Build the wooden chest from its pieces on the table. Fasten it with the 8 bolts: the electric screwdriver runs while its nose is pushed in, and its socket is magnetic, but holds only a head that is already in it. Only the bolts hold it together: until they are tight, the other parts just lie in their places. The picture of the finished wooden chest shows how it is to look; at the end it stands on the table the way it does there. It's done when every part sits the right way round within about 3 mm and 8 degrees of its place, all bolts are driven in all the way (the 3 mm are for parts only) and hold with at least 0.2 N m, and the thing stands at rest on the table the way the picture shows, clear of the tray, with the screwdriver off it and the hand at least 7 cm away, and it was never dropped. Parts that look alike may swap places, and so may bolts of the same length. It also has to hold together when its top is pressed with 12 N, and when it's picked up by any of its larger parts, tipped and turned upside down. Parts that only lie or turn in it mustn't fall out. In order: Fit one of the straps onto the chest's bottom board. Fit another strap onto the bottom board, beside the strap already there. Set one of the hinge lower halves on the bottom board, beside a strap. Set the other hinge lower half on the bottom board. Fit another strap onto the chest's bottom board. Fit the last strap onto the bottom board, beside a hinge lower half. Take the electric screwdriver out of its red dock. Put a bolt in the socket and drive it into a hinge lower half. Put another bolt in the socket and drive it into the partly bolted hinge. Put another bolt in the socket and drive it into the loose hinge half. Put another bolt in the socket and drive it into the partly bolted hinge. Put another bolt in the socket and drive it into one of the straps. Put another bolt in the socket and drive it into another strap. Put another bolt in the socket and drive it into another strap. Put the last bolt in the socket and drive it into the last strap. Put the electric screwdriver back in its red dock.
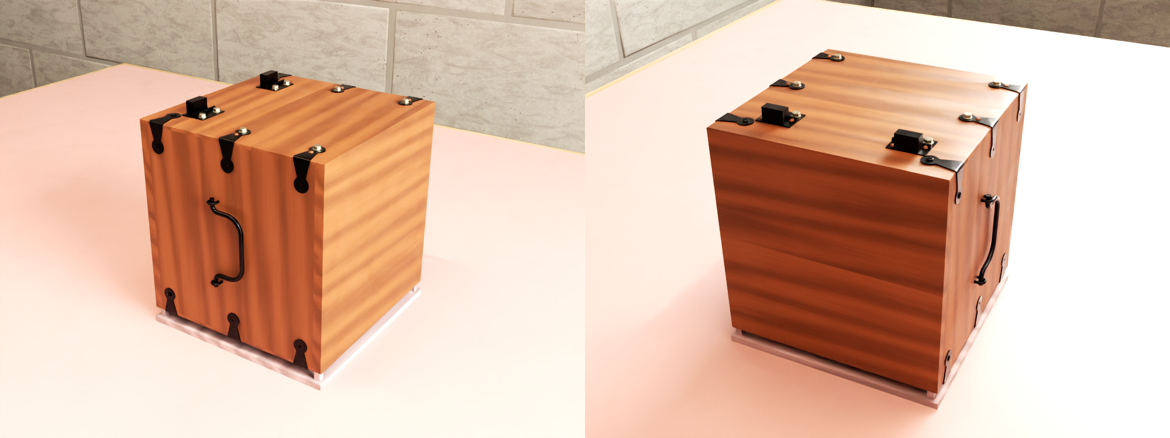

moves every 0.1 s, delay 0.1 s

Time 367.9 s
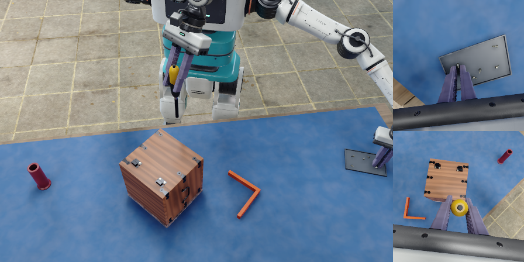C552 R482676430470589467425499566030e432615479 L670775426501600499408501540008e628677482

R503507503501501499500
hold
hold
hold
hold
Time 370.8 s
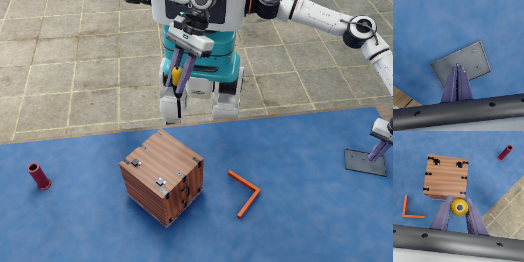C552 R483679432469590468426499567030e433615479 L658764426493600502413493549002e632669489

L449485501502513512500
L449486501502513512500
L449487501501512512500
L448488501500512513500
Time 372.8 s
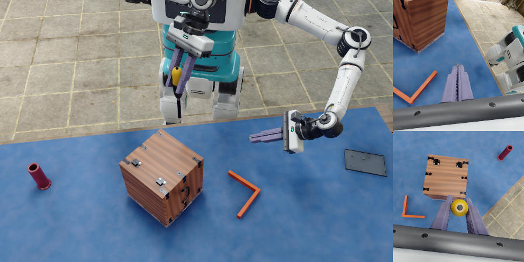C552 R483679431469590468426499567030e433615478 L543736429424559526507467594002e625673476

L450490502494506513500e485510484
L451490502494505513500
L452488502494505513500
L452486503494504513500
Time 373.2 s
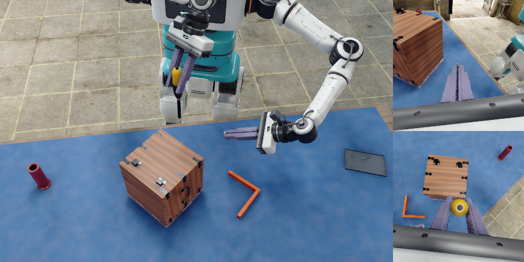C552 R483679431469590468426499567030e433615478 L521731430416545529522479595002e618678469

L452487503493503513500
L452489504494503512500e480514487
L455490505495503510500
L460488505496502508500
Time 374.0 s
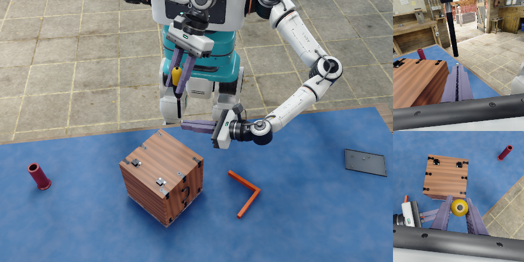C552 R483679432469590468426499567030e433616479 L486722433409526532533499594002e603688459

hold
hold
hold
hold
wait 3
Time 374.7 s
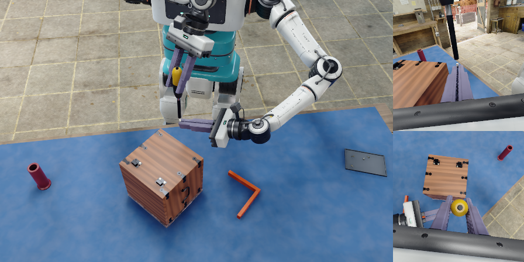C552 R483679431469590468426499567030e433616479 L485721434409526532533499595002e603688459

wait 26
R500501500
R501502500
R501503500
R501504500
R500505500
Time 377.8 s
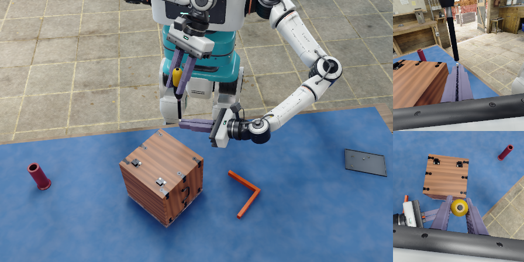C552 R484680431469590468426499567030e433616478 L485721434409526532533499595002e603688459

R500504500
R500502501
R500501501
R501501500500494500500
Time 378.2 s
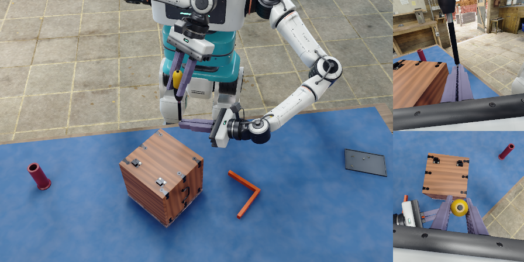C552 R484682431469590468426499567030e433617478 L485721434409526532533499595002e603688459

R502501499500487500500 L500499500
R502501499500483500500
R501501499500482500500
R501501499501482500500 L500498500500500501500
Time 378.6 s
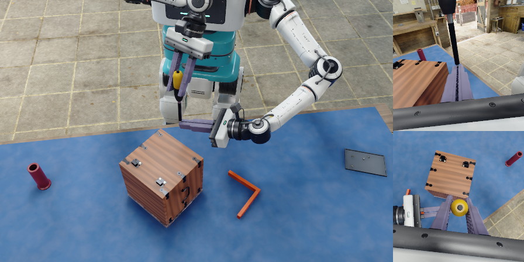C552 R484682431475589463416499554030e429617478 L485721434409527532533499595002e603688459

R501501498501482500500e483502503
R502501499500482500500
R503501500500482501500
R503501500500482501500
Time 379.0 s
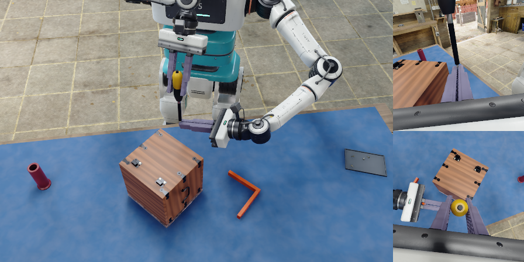C552 R485682431487590458404500528030e421618480 L486721434409526532533499595001e603688459

R503501501501482500500
R502501501501483500500
R501501500500483500500
R501501500501482500500
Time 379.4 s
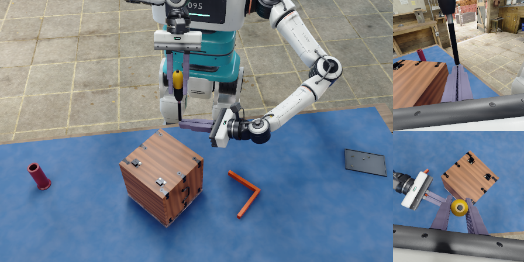C552 R486682431499590455400499501030e413622480 L485721434409526532533499594001e603688459

R501501500501482500500
R502502500500482501500
R503502501500482501500
R503501502500483501500
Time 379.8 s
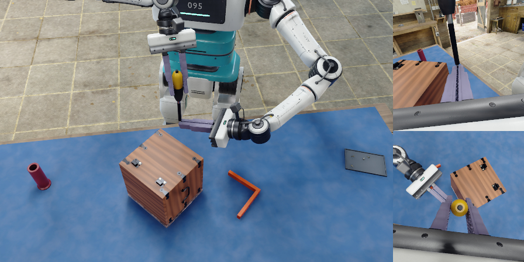C552 R487682431512589457404499473030e406626481 L485721434409526532533499595002e603688459

R502501502500483500500
R501501501501482500500 L500499500
R501501501501482500500e491509502
R501502500500492501500
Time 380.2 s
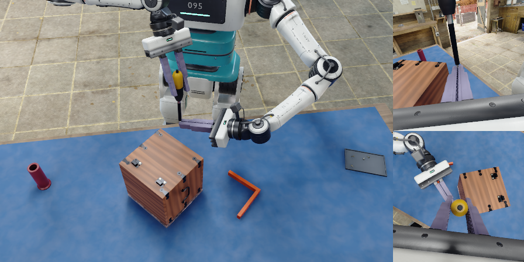C552 R487682431523589462415499448030e401632482 L485721434409526532533499594001e603688459

R500502500500505501500
R499501500500510501500
R498501499500510500500
R498501499500507500500
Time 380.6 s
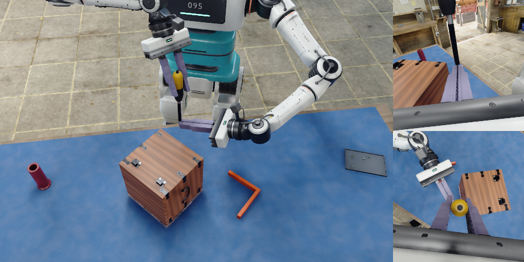C552 R488682431523590462415499447030e401631482 L485721434409526532533499595001e603688459

hold
R500501500
hold
hold
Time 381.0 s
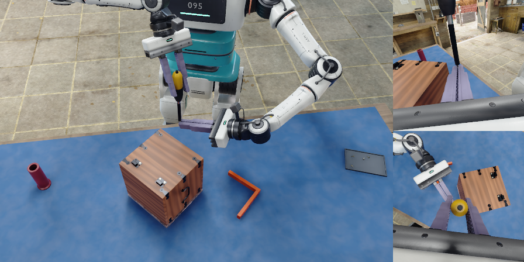C552 R487682431521589461412499452030e402630482 L485721434409526532533499595001e603688459

hold
hold
R500501500
R500501500500499501500
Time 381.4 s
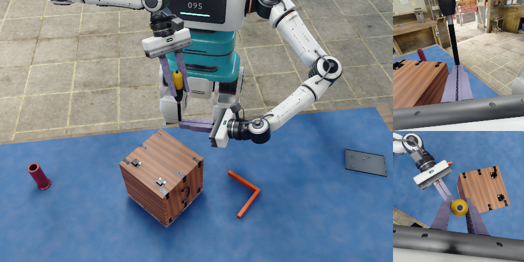C552 R487682431521589461412499452030e402630482 L485721434409526532533499595001e603688459

R501499501500496501500
R501498501500491500500
R501499501500485500500
R501499501500482500500
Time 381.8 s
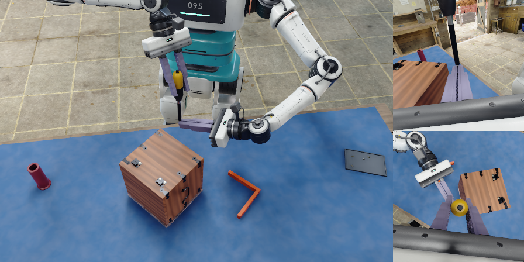C552 R487682431523590462416499446030e401631482 L485721434409526532533499594001e603688459

R502499501500482500500
R502499501500486501500
hold
R500499500500499500500
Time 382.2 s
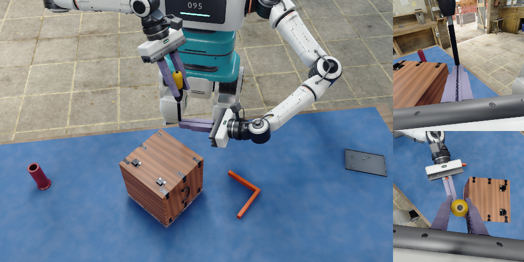C552 R488682431532590469433499426030e398636482 L485721434409526532533499595002e603688459

hold
hold
hold
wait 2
R500498501
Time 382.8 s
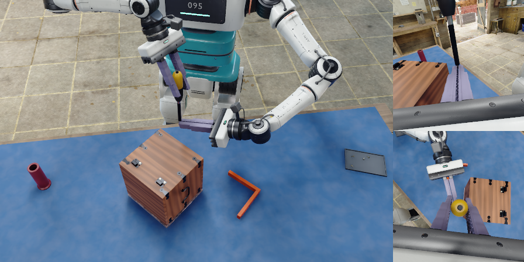C552 R488682431533590470433499426030e398636482 L485721434409526532533499595002e603688459

R500499501
R500500500500502501500
R499501499500510500500
R498501499500518500500e505488502
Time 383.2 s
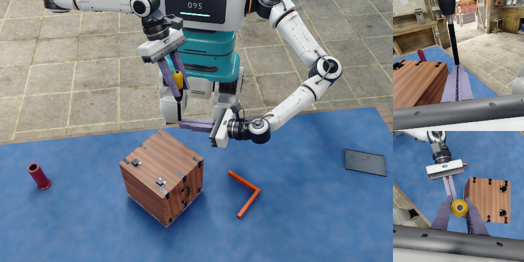C552 R488682431531590469431499428030e398636482 L485721434409526532533499595002e603688459

R497501499500520500500
R497501499500520501500
R497501498501520501500
R497501498500520501500
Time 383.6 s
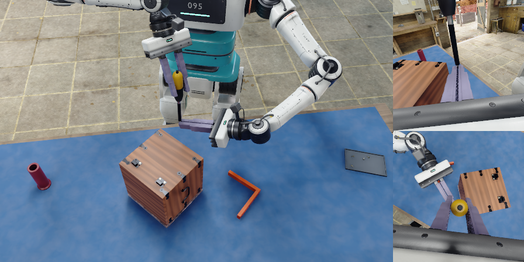C552 R487682431520590461412499452030e401631482 L485721434409526532533499594002e603688459

R497500499500520501500
R498500500500520500500e516485499
R497500500500520500500
R497500501500520500500
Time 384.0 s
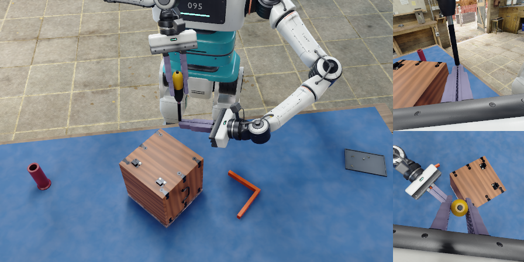C552 R486682431507590457402499482030e408625481 L485721434409526532533499594001e603688459

R497501501500521500500
R497501501500520500500
R497500500500520500500
R497500500501520500500
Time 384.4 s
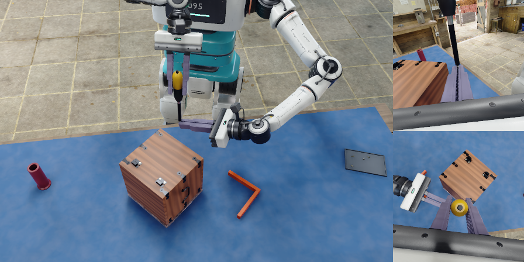C552 R485682431493590456401499513030e415621480 L485721434409526532533499594002e603688459

R498500501500520500500
R498500502500520500500
R498500502500520500500
R498500502500520500500
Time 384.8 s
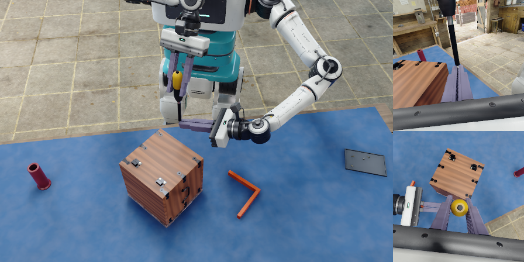C552 R484682431480590461410499544030e424618479 L485721434409526532533499594001e603688459

R498500502500520500500
R498500502501516500500
R500501501500502500500
R501501500500490500500e491498503
